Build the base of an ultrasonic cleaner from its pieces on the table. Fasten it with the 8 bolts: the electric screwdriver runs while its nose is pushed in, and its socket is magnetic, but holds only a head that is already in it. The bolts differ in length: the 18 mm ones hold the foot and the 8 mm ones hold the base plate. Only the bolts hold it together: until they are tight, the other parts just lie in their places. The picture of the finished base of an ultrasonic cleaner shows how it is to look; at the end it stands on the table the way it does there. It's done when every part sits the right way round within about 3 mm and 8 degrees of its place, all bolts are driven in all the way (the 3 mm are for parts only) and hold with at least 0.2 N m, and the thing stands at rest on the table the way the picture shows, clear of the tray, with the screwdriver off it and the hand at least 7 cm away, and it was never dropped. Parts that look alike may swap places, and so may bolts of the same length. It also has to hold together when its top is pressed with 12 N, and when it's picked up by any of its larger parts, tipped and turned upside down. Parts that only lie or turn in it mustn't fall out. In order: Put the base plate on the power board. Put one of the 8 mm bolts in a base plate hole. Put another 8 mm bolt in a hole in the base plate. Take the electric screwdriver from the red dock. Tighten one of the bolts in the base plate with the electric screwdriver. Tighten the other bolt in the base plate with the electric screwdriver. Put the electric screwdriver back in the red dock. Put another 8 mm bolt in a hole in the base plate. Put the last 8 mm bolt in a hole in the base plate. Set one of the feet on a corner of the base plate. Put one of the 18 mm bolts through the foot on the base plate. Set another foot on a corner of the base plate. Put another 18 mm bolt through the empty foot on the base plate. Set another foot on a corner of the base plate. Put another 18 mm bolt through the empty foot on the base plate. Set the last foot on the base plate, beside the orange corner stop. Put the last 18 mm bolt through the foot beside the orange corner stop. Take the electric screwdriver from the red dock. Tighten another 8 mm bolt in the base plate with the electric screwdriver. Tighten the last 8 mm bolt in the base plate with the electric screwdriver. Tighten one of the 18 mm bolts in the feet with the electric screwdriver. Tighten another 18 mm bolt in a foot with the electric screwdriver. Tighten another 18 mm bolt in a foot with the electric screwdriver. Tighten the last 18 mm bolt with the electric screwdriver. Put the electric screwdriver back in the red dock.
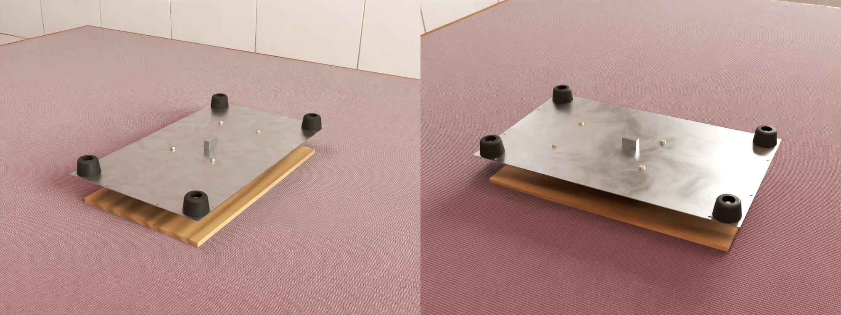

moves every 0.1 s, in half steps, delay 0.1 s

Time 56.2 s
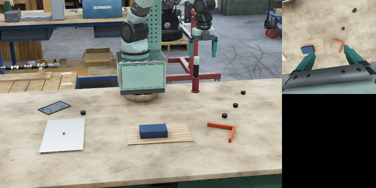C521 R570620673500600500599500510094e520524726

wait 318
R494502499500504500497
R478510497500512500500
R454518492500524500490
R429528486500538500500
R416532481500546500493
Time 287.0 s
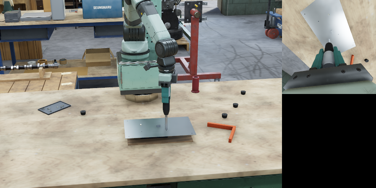C521 R526655632500600500525500597031e493546687

R497500500499500498500
hold
hold
R500498500500500500500
hold
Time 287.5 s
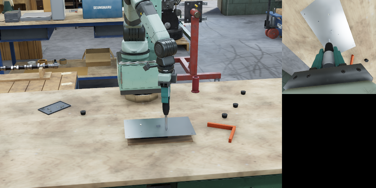C521 R526655632501600500525500597031e492546687

R500500500
hold
hold
hold
hold
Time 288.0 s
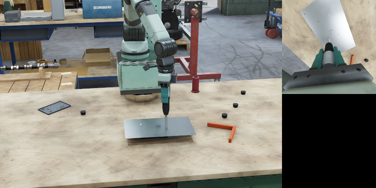C521 R526655632501600500525500597031e492546687

Re510498503
hold
hold
hold
hold
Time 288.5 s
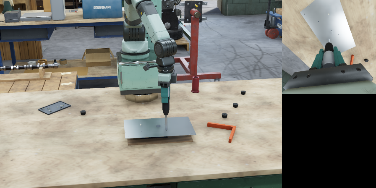C521 R526656632501600500525499597031e493546687

hold
hold
hold
hold
hold
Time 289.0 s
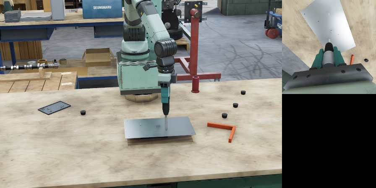C521 R526656632501600500525500597031e493546687

R498500501
hold
R498498501
R498498501500500500500
hold
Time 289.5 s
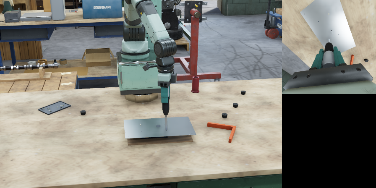C521 R526656632502600500525500597031e493546688

R500500500
hold
hold
hold
hold
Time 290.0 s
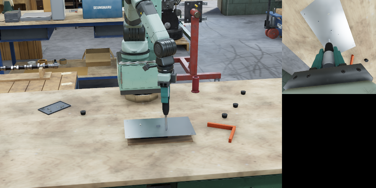C521 R526656632502600500525500597031e493546687

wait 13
R502498499
R502500499501500502500
hold
hold
R500498500
hold
R502500499
hold
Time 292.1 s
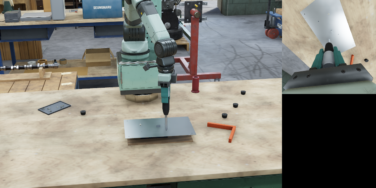C521 R526656632501600500525500597031e493546687

hold
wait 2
Re511496504
hold
R500500500
hold
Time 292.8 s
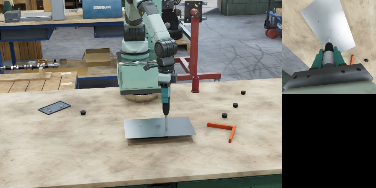C521 R526656632501600501525499597031e495546687

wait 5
R500502500
R500506500
R500510500
R500510500
R500510500
hold
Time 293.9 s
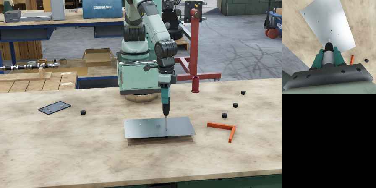C521 R526656632501600501525499597031e495546687

R500510500
hold
hold
hold
hold
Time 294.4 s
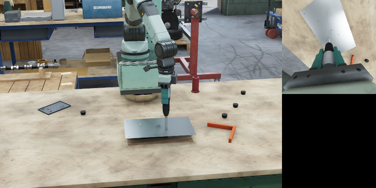C521 R526657632501600501525499597031e495546687

R500510500
hold
hold
hold
R500510500
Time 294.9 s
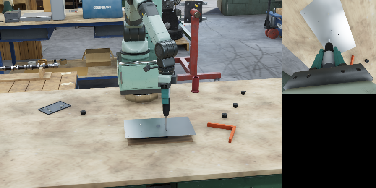C521 R526657632501600501525499597031e495547687

hold
hold
R498510501
hold
R500510500
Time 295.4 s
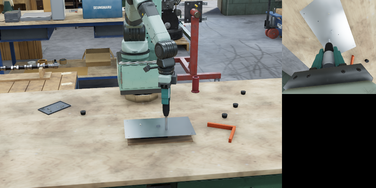C521 R526657632501600501525499597031e495547687

R500510500
hold
hold
R500510500
hold
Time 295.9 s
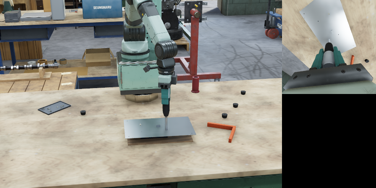C521 R526657632501600501525499597031e495547687

hold
hold
R498510501
hold
R500510500
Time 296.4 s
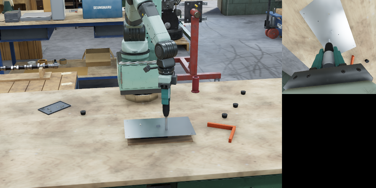C521 R526657632501600501525499597031e495547687

R500510500
hold
hold
hold
hold
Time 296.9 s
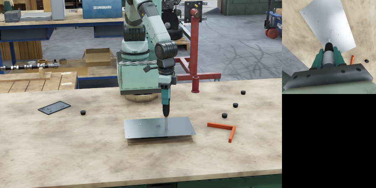C521 R526657632501600501524499597031e495547687

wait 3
R500512500
hold
R498510501
hold
hold
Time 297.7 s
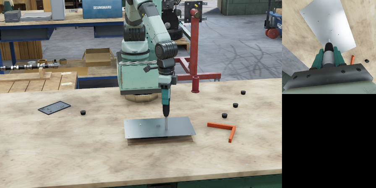C521 R526657632501600501525499597031e495547687

hold
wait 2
Re517502500
hold
R500510500
hold
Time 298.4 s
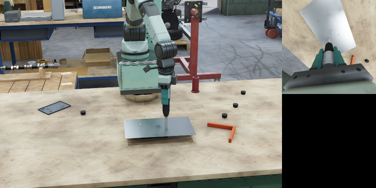C521 R526657632501600501525499597031e497546687

hold
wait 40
R500508500
R500492500
R500470503
R478464511
